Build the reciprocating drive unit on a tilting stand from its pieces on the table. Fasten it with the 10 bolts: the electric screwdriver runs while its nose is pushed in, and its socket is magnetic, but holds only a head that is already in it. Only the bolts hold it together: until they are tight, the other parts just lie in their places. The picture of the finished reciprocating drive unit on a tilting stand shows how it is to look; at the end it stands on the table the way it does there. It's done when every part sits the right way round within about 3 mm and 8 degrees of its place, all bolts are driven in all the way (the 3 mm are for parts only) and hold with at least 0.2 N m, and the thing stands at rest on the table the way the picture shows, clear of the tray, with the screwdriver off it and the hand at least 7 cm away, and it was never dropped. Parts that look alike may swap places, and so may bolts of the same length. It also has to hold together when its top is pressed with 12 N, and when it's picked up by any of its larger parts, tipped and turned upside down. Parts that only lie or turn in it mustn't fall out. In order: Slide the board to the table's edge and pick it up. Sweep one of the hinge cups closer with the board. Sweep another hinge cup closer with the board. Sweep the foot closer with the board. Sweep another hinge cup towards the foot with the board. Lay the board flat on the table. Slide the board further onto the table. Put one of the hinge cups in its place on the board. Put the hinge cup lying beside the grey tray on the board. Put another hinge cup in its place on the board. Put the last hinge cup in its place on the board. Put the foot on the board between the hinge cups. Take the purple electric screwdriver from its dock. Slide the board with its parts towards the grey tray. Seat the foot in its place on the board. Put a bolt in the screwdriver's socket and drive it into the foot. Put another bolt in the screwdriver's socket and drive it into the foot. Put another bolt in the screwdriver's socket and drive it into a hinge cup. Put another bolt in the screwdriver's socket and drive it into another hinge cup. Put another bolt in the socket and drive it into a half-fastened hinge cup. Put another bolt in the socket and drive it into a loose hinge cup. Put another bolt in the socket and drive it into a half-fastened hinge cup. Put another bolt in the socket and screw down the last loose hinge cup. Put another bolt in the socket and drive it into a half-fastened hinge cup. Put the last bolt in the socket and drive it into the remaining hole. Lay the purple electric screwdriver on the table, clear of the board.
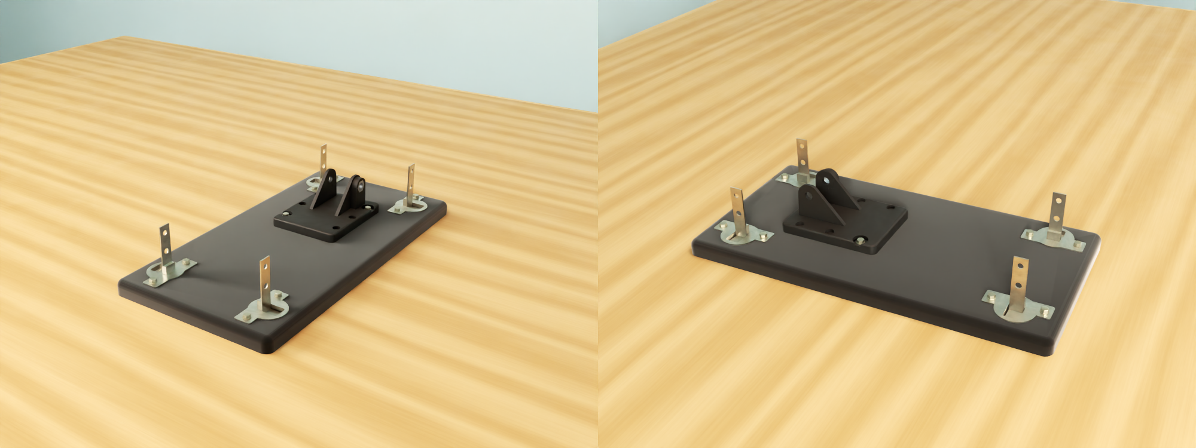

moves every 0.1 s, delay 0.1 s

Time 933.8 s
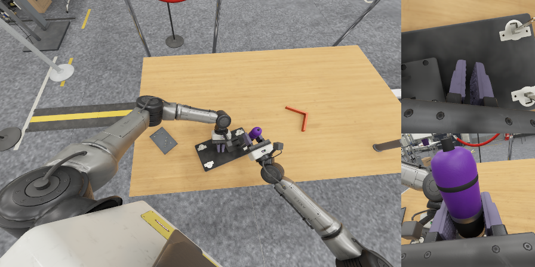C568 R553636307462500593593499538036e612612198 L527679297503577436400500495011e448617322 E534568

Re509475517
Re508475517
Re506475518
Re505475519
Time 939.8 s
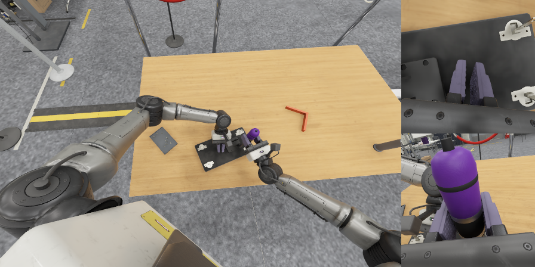C568 R552639307462501593593500538036e615596211 L527678297503577436400500495011e448617322 E534568

hold
hold
hold
hold
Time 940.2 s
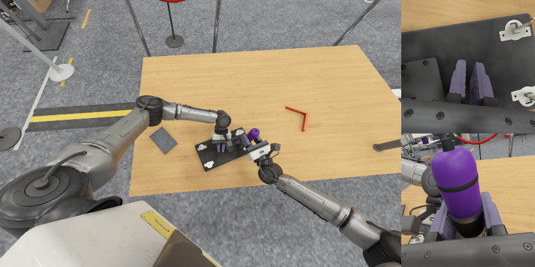C568 R552639307462501593593500538036e615596211 L527678297503577436400500495011e448617322 E534568

hold
hold
hold
hold
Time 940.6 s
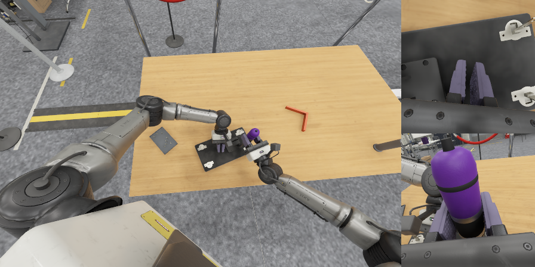C568 R552639307462501593593500538036e615596211 L527678297503577436400500495011e448617322 E534568

hold
hold
hold
hold
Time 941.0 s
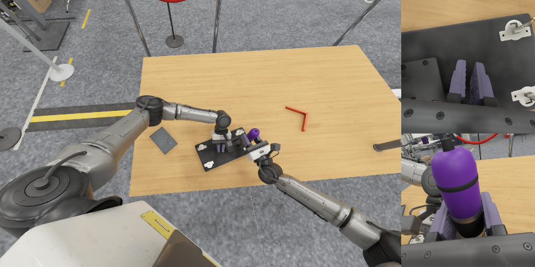C568 R552639307462501593593500538036e615596211 L527678297503577436400500495011e448617322 E534568

hold
hold
hold
hold
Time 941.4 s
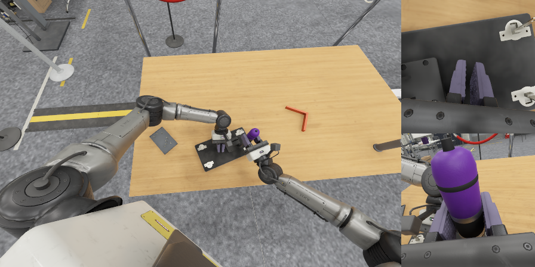C568 R552639307462501593593500538036e615596211 L527678297503577436400500495011e448617322 E534568

hold
hold
hold
R500499499
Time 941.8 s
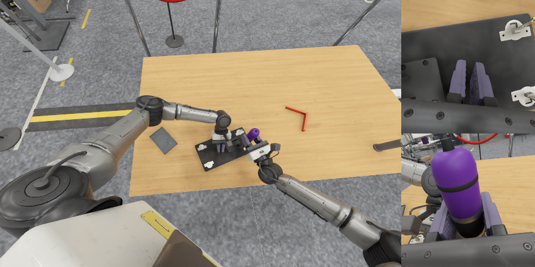C568 R552639307462501593593500538036e615596211 L527678297503577436400500495011e448617322 E534568

R499497499
R500494499
R500492499
R501487500
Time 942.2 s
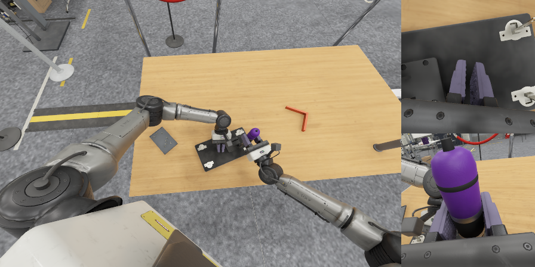C568 R552637306462501592592500538036e616595210 L527678297503577436400500495011e448617322 E534568

R501481501e504486500
R501474500
R502469498500500499500
R509471492500499499500
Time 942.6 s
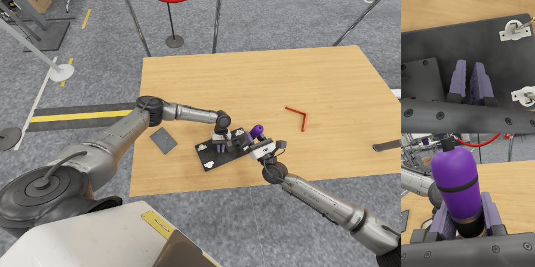C569 R553631305463501593593499537036e617593208 L527680296503577436400500496011e449619322 E534568

R517476485500497500500 L499503499
R527483477500496500500e513485464 L499501499
R534488472500496500500 L499498499
R538491469500495500500e509483454 L499491499
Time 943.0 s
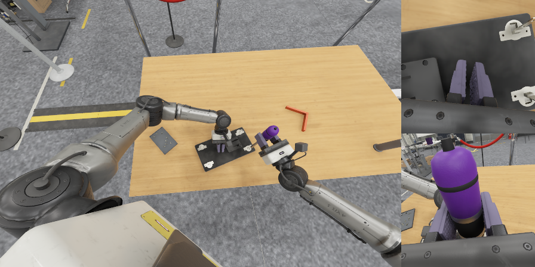C568 R563619297458501591591499542036e624582194 L526678297503577436400500495011e448617323 E534568

R537491468500495500500 L500484500
R536492470500495500500 L503479502
R532494474500495500500 L506475503501502499500
R524496481 L514474506503504498500
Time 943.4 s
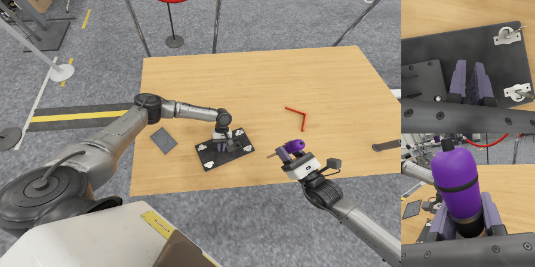C569 R577618284453501588588499547036e625578179 L528674296503577436400500496011e448617323 E534568

R516498488500498500500 L523478510505506497500
R508499494 L533483514507509496500
R503499498 L539487517509511496500
L541490518509512496500
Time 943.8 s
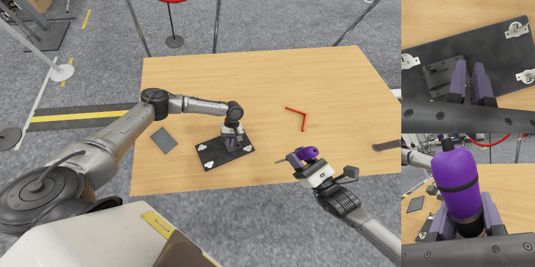C569 R583618279451502587587499549036e625573173 L541664302499583445401506510011e462610324 E534568

L540493518509512496500
L533497516508510496500
L524501512506507497500
L513508508504504499500
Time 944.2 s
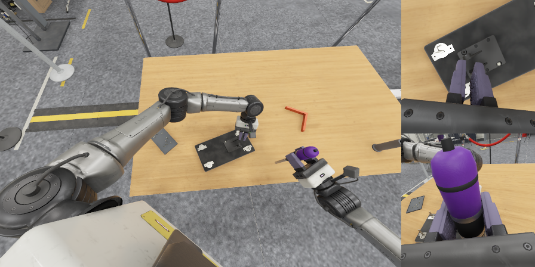C569 R583618279451502587587499549036e625573173 L555662308496589454404509525011e478605319 E534568

L506512503502502499500
L502513501
L501512500
L500509500
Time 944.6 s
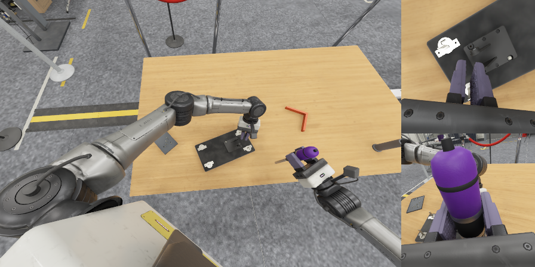C569 R583618279451502587587499549036e625573173 L557667309496590456404509527011e481606317 E534568

L500506500
L500503500
hold
hold
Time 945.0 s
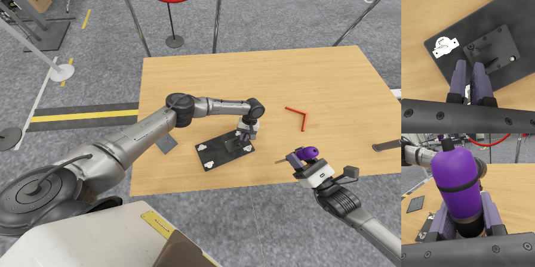C569 R583618279451502587587499549036e625573173 L557669309496590456404509527011e481608316 E534568

hold
hold
hold
hold
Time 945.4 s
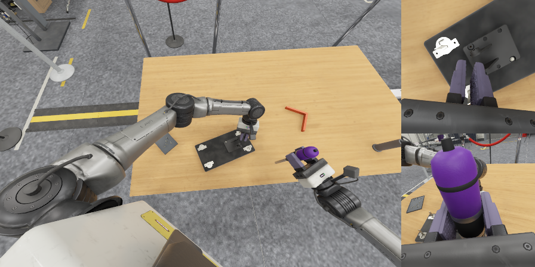C569 R583618279451502587587499549036e625573173 L557669309496590456404509527011e481608316 E534568

hold
hold
hold
hold
hold
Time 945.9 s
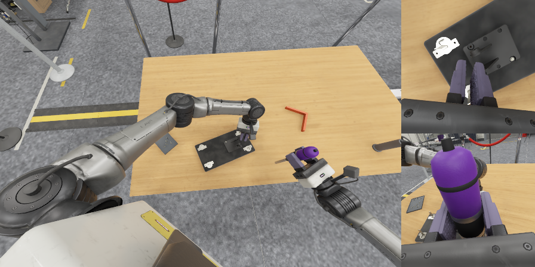C569 R583618279451502587587499549036e625573173 L557669309496590456404509527011e481608316 E534568

hold
hold
hold
hold
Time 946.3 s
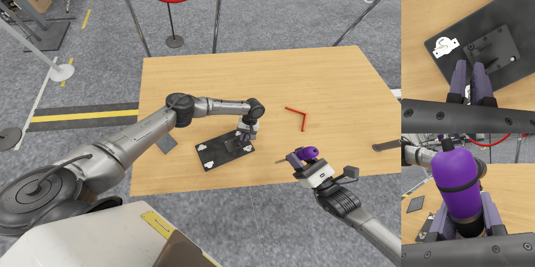C569 R583618279451502587587499549036e625573173 L557669309496590456404509527011e481608316 E534568

hold
hold
hold
hold
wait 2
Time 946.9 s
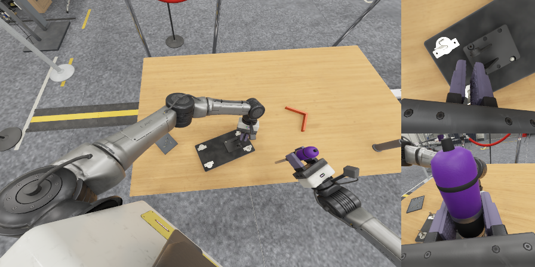C569 R583618279451502587587499549036e625573173 L557669309496590456404509527011e481608316 E534568

hold
hold
hold
hold
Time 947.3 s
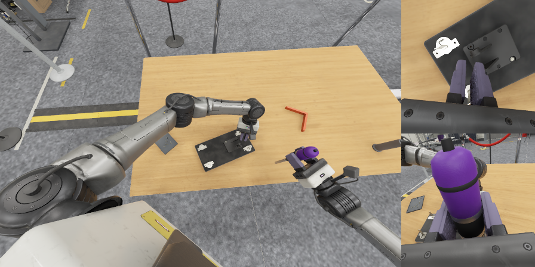C569 R583618279451502587587499549036e625573173 L557669309496590456404509527011e481608316 E534568

hold
hold
hold
hold
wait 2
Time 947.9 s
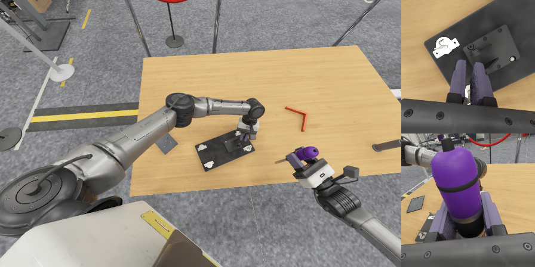C569 R583618279451502587587499549036e625573173 L557669309496590456404509527011e481608316 E534568

hold
hold
hold
hold
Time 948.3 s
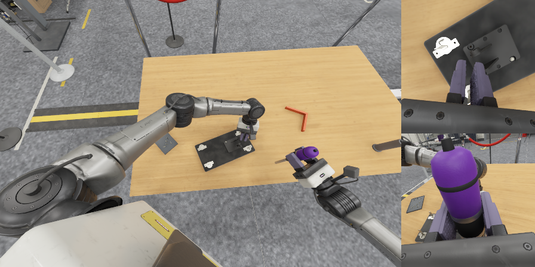C569 R583618279451502587587499549036e625573173 L557669309496590456404509527011e481608316 E534568

hold
hold
hold
hold
